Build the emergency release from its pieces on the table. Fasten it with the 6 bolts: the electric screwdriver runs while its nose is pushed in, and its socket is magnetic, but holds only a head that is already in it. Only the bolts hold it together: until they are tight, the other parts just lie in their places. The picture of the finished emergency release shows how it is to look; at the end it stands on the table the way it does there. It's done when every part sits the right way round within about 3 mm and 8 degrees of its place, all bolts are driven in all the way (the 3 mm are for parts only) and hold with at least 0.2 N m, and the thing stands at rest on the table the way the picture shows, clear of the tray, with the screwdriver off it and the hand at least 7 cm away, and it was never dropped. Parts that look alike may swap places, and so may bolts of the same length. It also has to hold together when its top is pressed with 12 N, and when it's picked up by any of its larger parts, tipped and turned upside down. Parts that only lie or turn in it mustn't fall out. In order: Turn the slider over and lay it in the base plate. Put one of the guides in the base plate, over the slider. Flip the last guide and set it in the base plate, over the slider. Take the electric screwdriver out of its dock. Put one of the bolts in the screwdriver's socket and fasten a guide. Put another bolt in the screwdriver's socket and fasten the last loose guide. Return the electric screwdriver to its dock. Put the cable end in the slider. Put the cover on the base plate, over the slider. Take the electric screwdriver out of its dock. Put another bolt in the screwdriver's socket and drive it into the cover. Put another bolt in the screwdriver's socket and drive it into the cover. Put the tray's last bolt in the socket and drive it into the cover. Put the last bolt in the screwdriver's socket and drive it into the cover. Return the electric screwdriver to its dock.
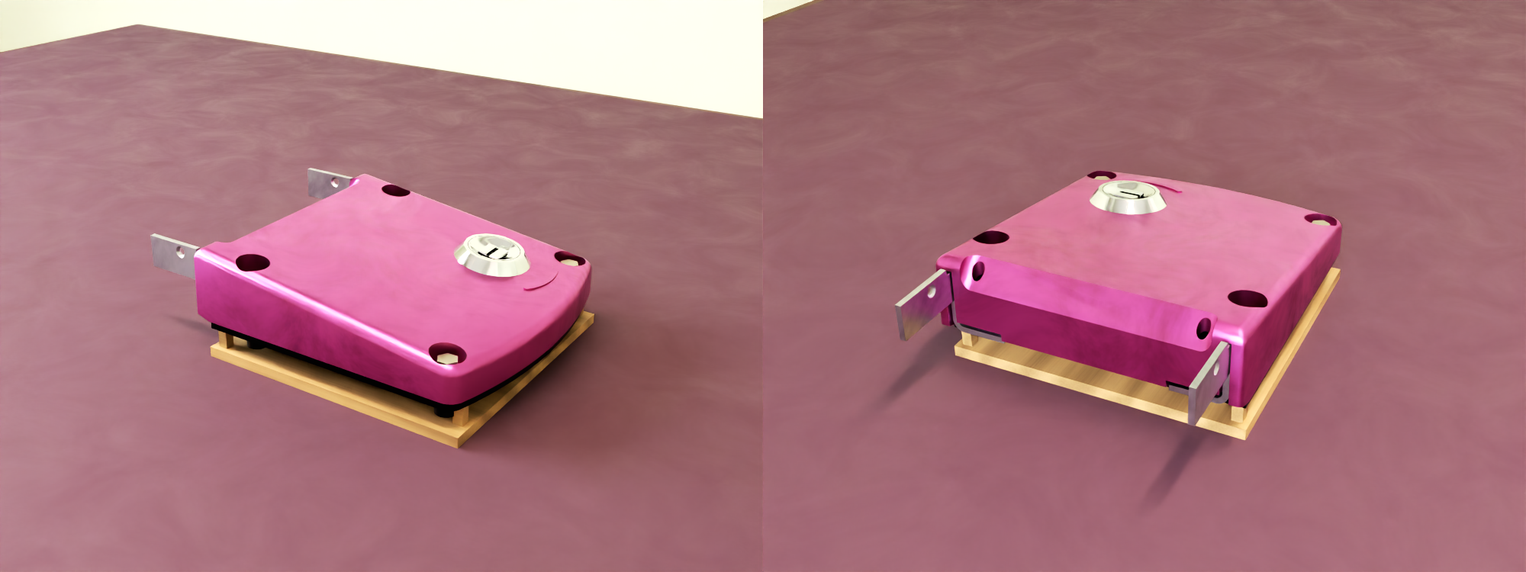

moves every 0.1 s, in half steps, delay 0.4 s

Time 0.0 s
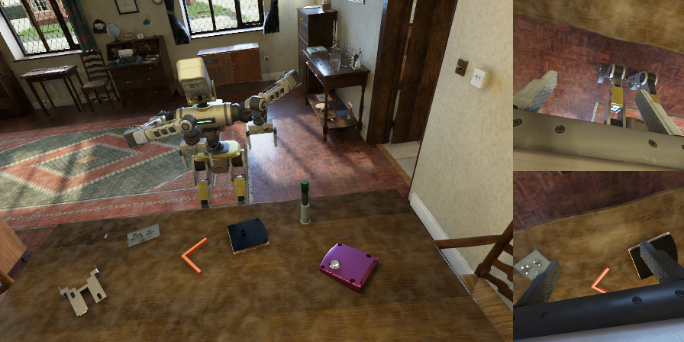C535 R415677525500600501600500503110e347640539 L490672547500600500400500497110e532615605

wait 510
R500494500 L500494500
R500482500e500482500 L500482500e500482500
R500468500e500468500 L500470500e500466500
R500468500 L500468500e500464498
R500478500 L500478500
L500490500
R500498500
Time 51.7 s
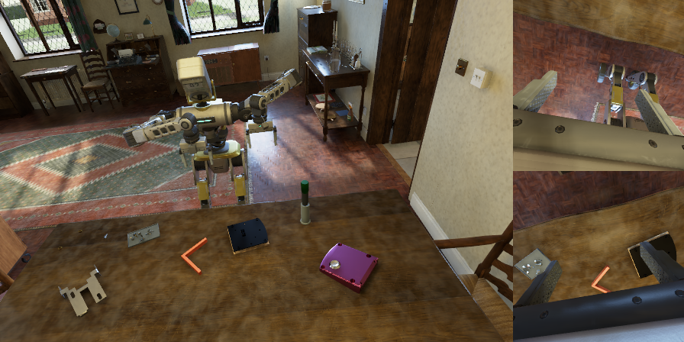C535 R415674525500600501600500503110e347638539 L490669547500600500400500497110e532614605

hold
hold
hold
hold
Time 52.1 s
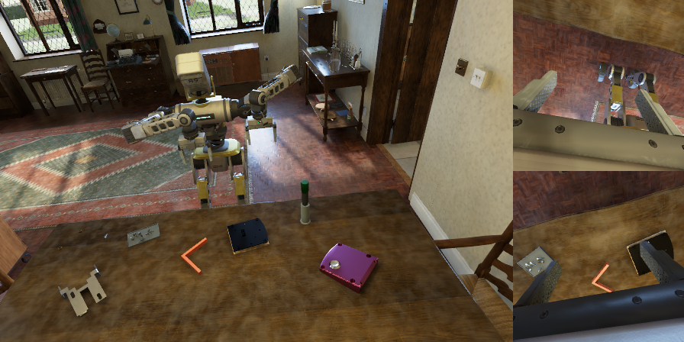C535 R415670525500600501600500503110e347633539 L490666547500600500400500497110e532609605

L500500496498500500500
L503500490494502499500e502496502
L508500481488504499500
L513500471482506498500e503500508
L516498461476508498500
L519494452470510497500e504504517
L522492446466514494500e504502519
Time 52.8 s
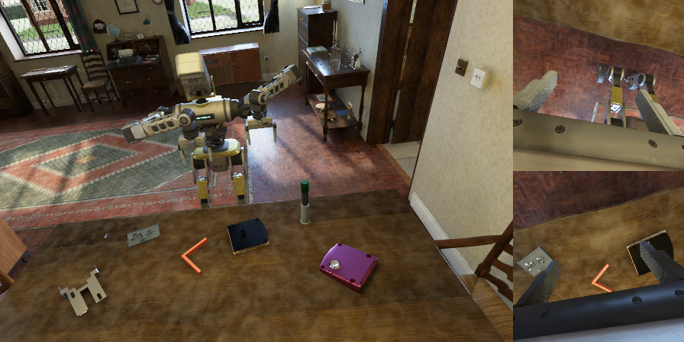C535 R415670525500600500600500503110e347633539 L490666545501600497400501498110e533609606

L525484438461518492500e504504521
L525476432455522489500e506508523
L527466430451524485500e508512523
L525458430448528480500e509514525
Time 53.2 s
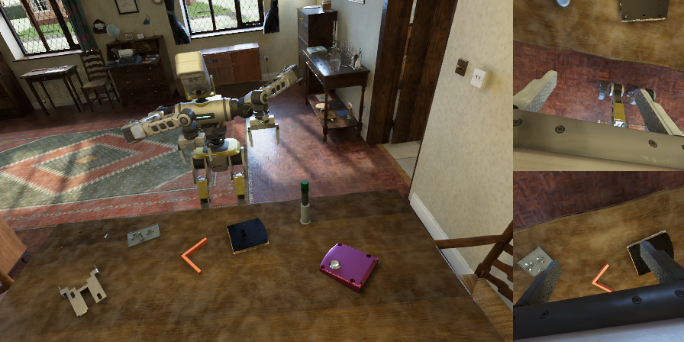C535 R415670525500600500600500503110e347633539 L493665538501598481400502503110e533609608

L521448432446532476500e509516527
L517438435445536472500e509516527
L508428443441542468500e509520527
L497422453440546462500e509522529
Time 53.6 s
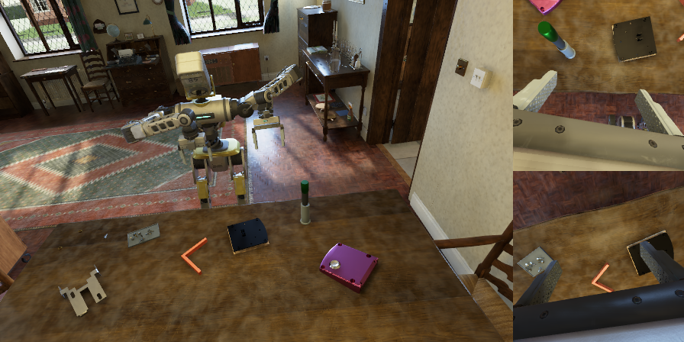C535 R415670525500600501600500503110e347633539 L500659522504585447403516518110e535611614

L485420466438548457500e509526527
L472420479439548453500e512528523
L458420494437550449500
L449422511435552445500e512540517
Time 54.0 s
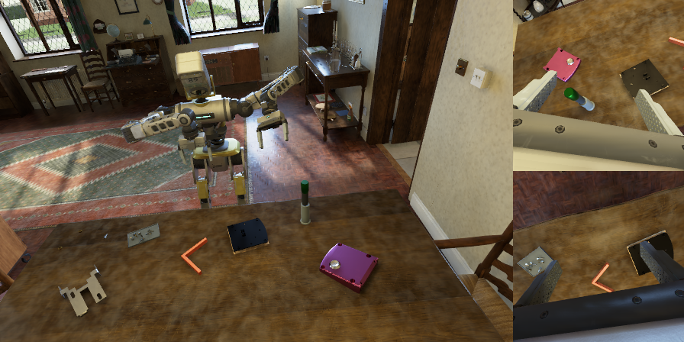C535 R415670525500600500600500503110e347633539 L502645509499555416418547532110e537615619

L443426524434552443500
L440432536432552443500
L439444546430550442500
L436464554430550440500e517562488
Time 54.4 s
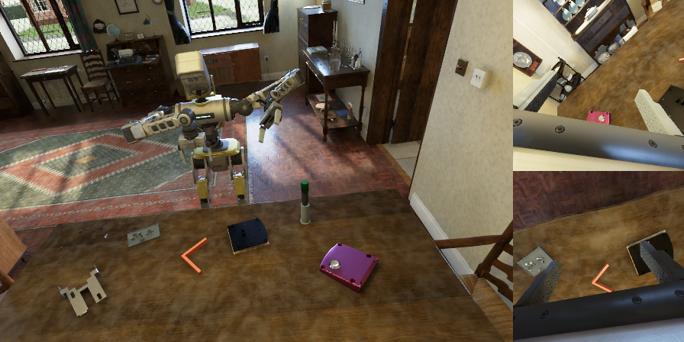C535 R415670525500600500600500503110e347633539 L495628505477516404454585525110e539622624

L433486561430548436500
L435514564434548435500e511554473
L439538564437548433500
L445562561441548429500
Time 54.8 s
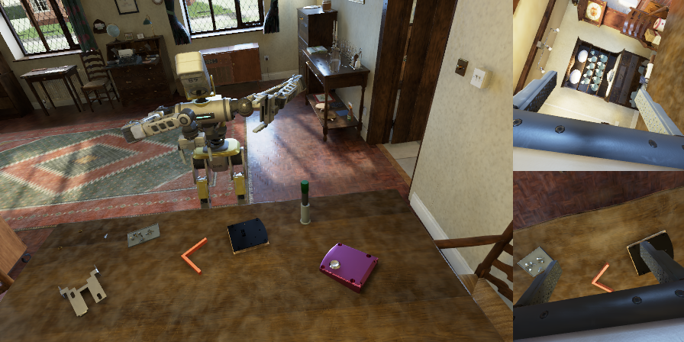C535 R415670525500600501600500503110e347633539 L484616512447490416494599492110e541629625

L456580556445548428500
L469594547449548428500e501534452
L486602537455546429500e499524452
L503606528459546427500e497514451
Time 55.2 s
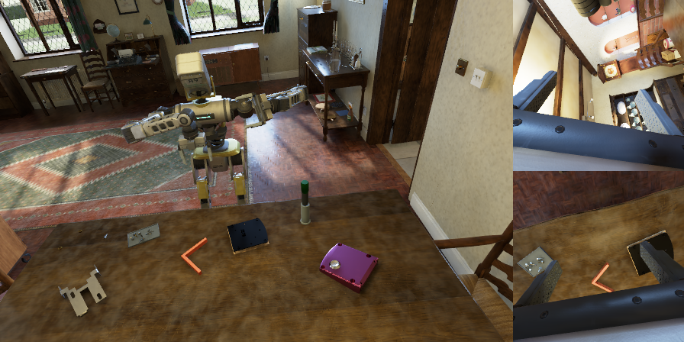C535 R415670525500600501600500503110e347633539 L470618526416489447527577442110e544640620

Re502506500 L518604518465544428500e495510451
L531596509471540429500
L550592503472542423500e491496449
L559572494477538429500
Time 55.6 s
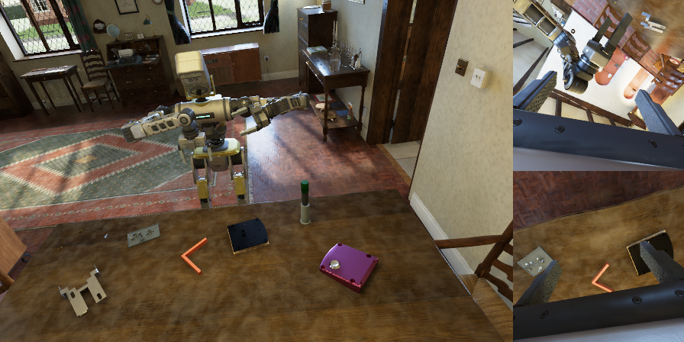C535 R415670525500600500600500503110e347632539 L463640537406529481527526407110e544647608

L561560492484530438500e492486463
Re502508502 L564546489488526440500
L566528487492522445500e491484467
Re502504502 L564518489495518449500
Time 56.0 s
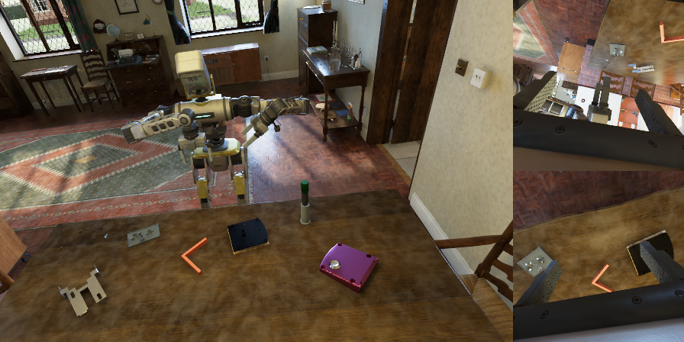C535 R415670525500600501600500503110e347632539 L470657538425566494506498400110e543648600

L557506490495516455500e492474481
Re502508502 L551506491498512460500
L543496490497508468500e493476487
L535498494501506474500
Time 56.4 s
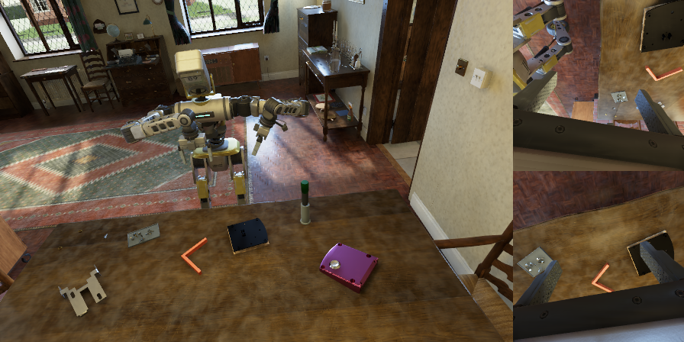C535 R415670525500600501600500503110e347632539 L483668536460592499483492402110e541647592

L527492495500506480500
L518498498501504486500
L510496499499500492500
L504498500
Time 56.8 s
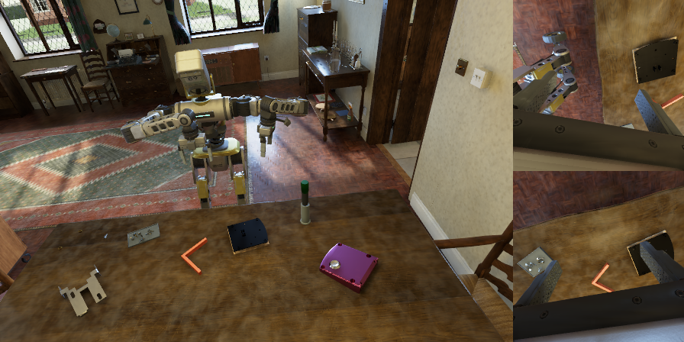C535 R415670525500600501600500503110e347632539 L496668534491600500471497404110e539642588

hold
hold
hold
hold
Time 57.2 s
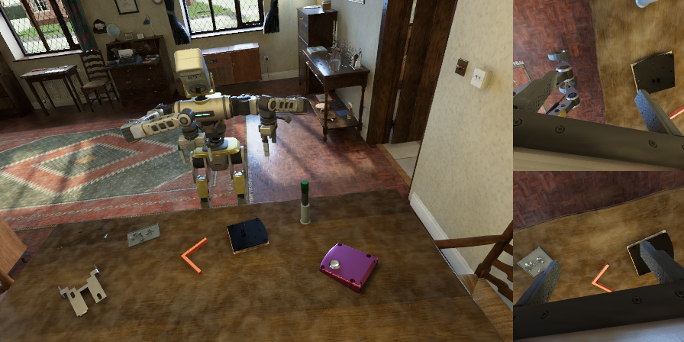C535 R415670525500600501600500503110e347632539 L499667533500600500469500405110e539641587

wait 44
B500500499
R496500500 L496500496500502500500 B500500493
R488500501500504500500 L489500489500504500500 B500500483
R476500500500508500500 L478500482502506500500 B499500471
R468500499500508500500 L470500475502508500500 B499500461
R466500502500508500500 L467500476500510498500 B499500451
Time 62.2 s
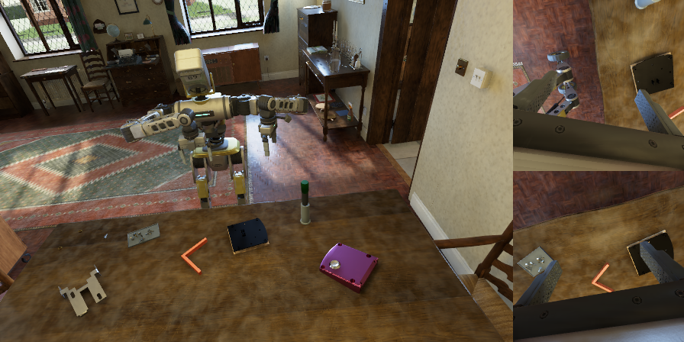C535 R415670525500600501600500503110e347632539 L499667533500600499469499405110e539641586

R470500505500508500500 L467500477498510498500 B499500443
R472500506500508500500 L468500480498508500500 B499500436
R474500508500508500500 L471498486500508500500 B499500430
R479500506500508500500 L475500489500506500500 B498500425
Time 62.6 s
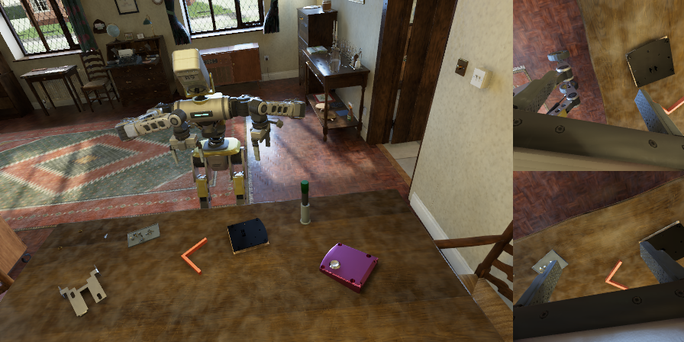C535 R403670525500600500600500491110e336632546 L487667524499600500458500409110e532641572

R481500507 L478500491500506500500 B498500422
R487500507500504500500 L483500496 B498500420
R493500504 L489500499 B499500420
L496500499 B499500422
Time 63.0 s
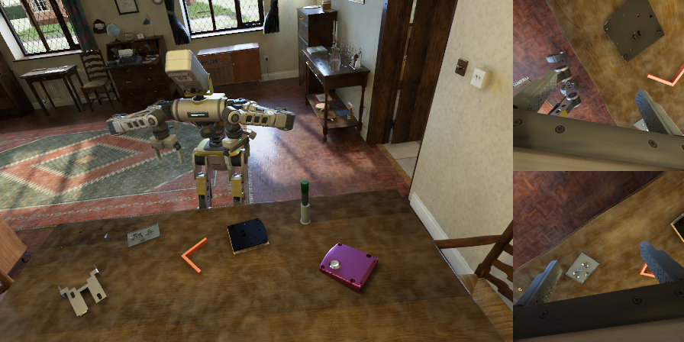C535 R379670532500600500594500467110e317633565 L460667509500600500436500423110e515641546

R502500499 L502500499 B499500425
R505500497500498500500 L509500500 B498500429
R508500493 L514500501500498500500 B498500435
R511498488500496500500 L522500500500496500500 B499501443
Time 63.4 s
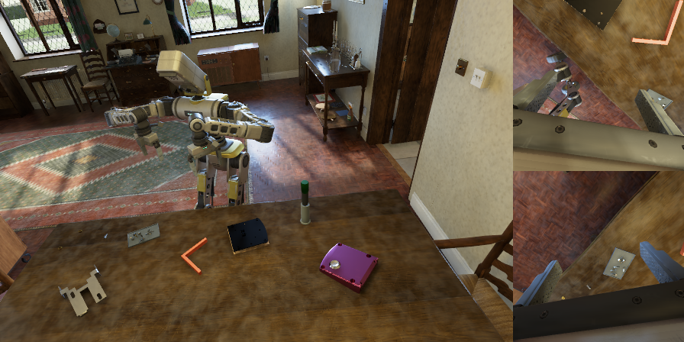C535 R352670547500600500580500440110e301633599 L423668501500600500417500445110e483641519

R516500484500494500500 L528500497500494500500 B499501452
R518500481501492502500 L532500493501492502500 B499500461
R519500479501492502500 L535500495501492502500 B500500471
R519500476500492500500 L537500497500492500500 B500500482
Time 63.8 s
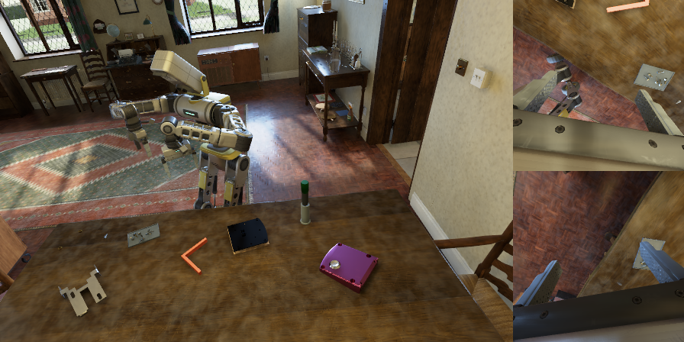C535 R339670561501600500567499426110e300633621 L399667503500600500407500462110e464641508

R520500474500490500500 L540500493500490500500 B500500492
R521500478500490500500 L538500494500492500500 B505500493
B514500483
R491502503500502500500 L486502500500502500500 B524499470
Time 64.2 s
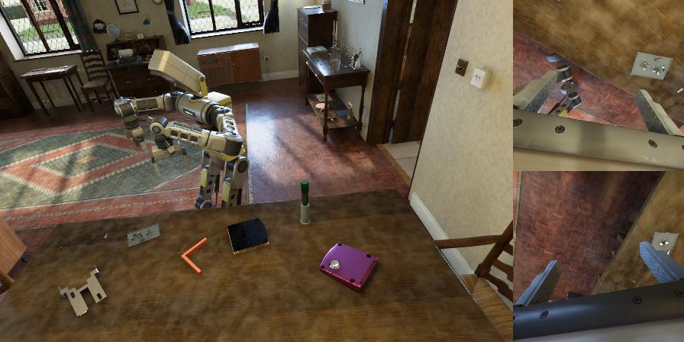C535 R336670565500600500563500422110e302633626 L393667504500600500405500467110e460642506

R477502517499508499500 L462502504499506499500 B534498458
R478502526499510499500 L456500508499510499500 B542498448
R481500526501510499500 L458500508500510500500 B549498439
R485500524501510498500 L462502508501508498500 B554497432
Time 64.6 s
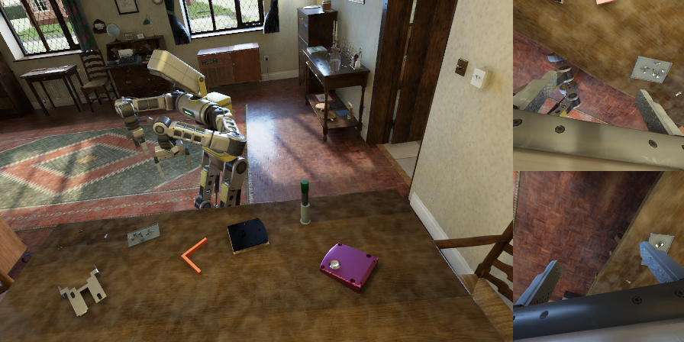C535 R336670562500600500565500424110e302632624 L395667502499600500406499466110e460642504

R489500522500508500500 L470500510500508500500 B558496426
R491502520500506500500 L475498512500506500500 B560495423
R494500515 L483498509500504500500 B561495423
R498500508500502500500 L493500505 B560496425
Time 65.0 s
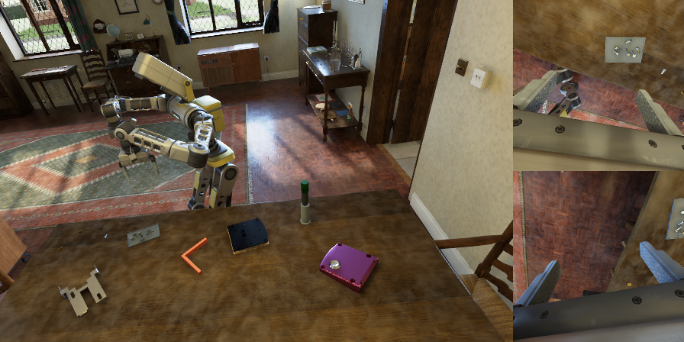C535 R306670570500600500544500410110e283633640 L348667498500600500401500489110e406642484

R500500500 L500500500 B557496428
R502500494500498500500 L508500497499498502500 B552496433
R503500490500496500500 L513500492499496502500 B546497440
R504500485500494500500 L518500486500494500500 B540498450
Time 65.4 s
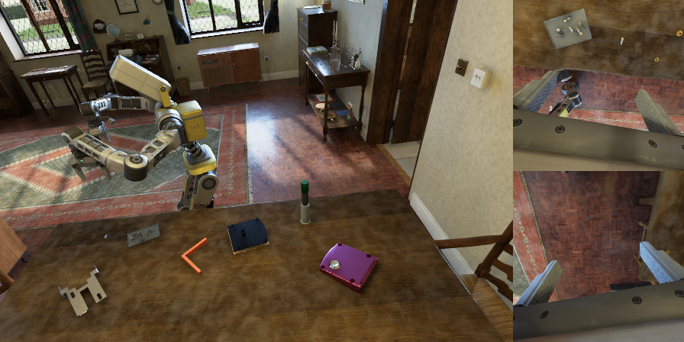C535 R274670585500600500519500402110e268633657 L295667504500600500401500516110e348641475

R503498476500494500500 L523500478500494500500 B532499460
R501498470500492500500 L527500472500492500500 B522500472
R501498468500490500500 L531498470500490500500 B512500484
R503498464502490502500 L535498466500490500500
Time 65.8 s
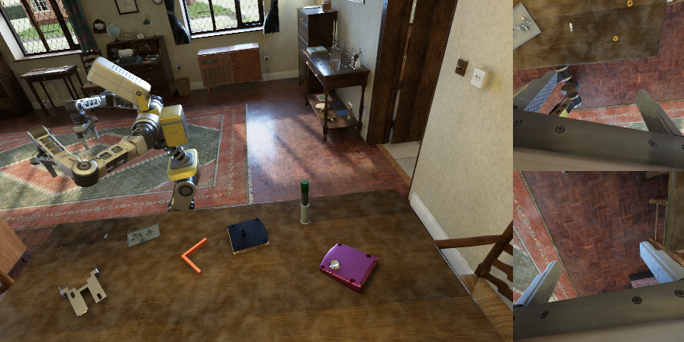C535 R251670599501600500501500400110e259633669 L257668515500600500406500533110e308642476

R502500466502490502500 L532498470500490502500
R503500474500492500500 L523500477500492502500
R500500486 L512500487500496500500
R499500496
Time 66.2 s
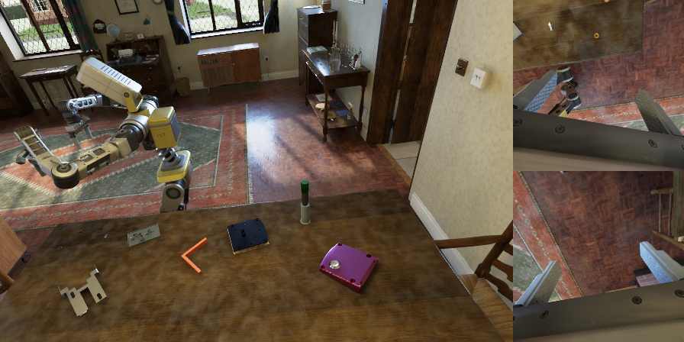C535 R242670599501600500500500400110e256633667 L248668515500600500406500534110e301642474

hold
hold
hold
L500500500
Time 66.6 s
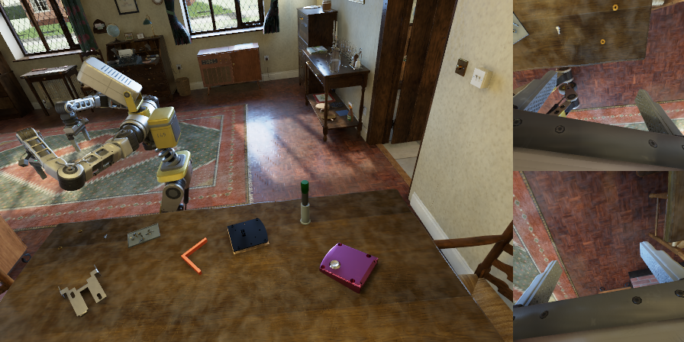C535 R243670594501600500505500400110e255633663 L253668511499600500404500529110e306642472

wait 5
L500500500500500500460
L505506493500498500460
L513512479502494500460
L523522463502488500486
L533530448504482500500
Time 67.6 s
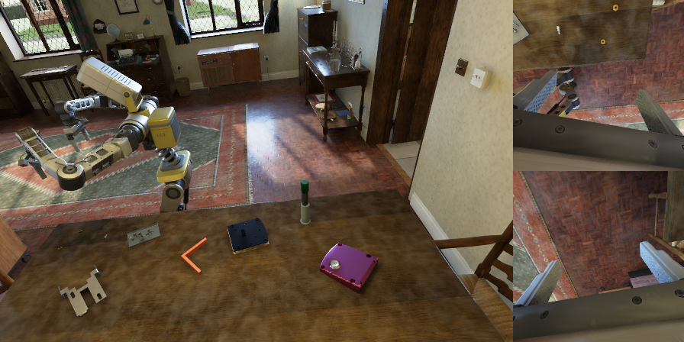C535 R243670594501600500504500400110e255633663 L253667511500600500404500529109e306642472

L540538436504478500500
L545542431504478500500
L545546429504478500500
L547548429504476500500
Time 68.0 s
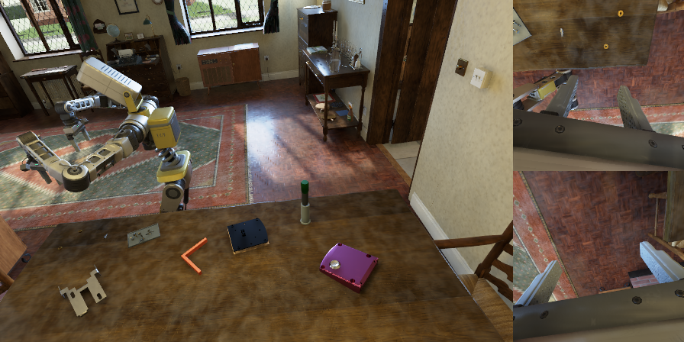C535 R243670594501600500504500400110e255633663 L257672503500600501402499521056e316643469

L549548428504476502500
L553546426504476502500
L552546424504476500500
L548548423504476500500e559492513
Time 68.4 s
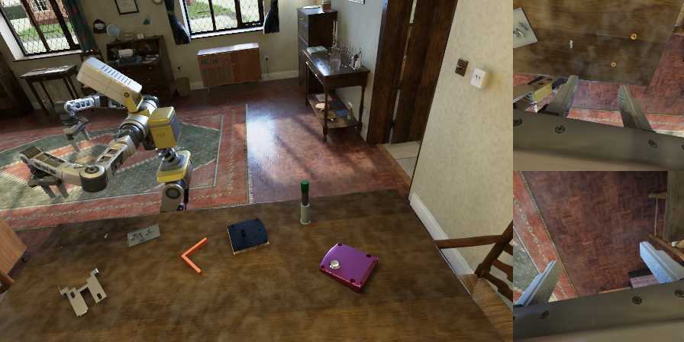C535 R243670594501600500504500400110e255633663 L266680490499600504400498507056e331643467

L546548425504476500500
L549546427504476500500
L549544429504476500500
L547544429504476500500
